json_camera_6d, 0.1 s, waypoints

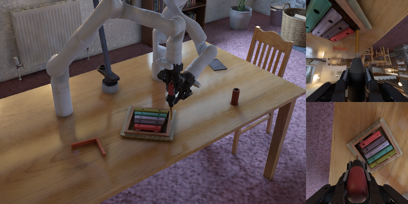R 90 -64 1684, -1 84 54, -73 -38 57, 35. L 95 -16 1722, -59 76 -26, 73 38 -56, 35. Camera 1126, 2 -83 -55
{"right": {"position": [0.090, -0.064, 1.684], "rotation": [-0.681, 0.390, -0.620, -0.732, -0.379, 0.566], "gripper": 0.035}, "left": {"position": [0.095, -0.016, 1.722], "rotation": [0.328, 0.527, 0.784, 0.735, 0.380, -0.563], "gripper": 0.035}}

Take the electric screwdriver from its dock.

{"right": {"position": [0.090, -0.064, 1.683], "rotation": [-0.682, 0.396, -0.615, -0.731, -0.382, 0.565], "gripper": 0.000}, "left": {"position": [0.095, -0.017, 1.723], "rotation": [0.327, 0.529, 0.783, 0.734, 0.379, -0.563], "gripper": 0.063}}
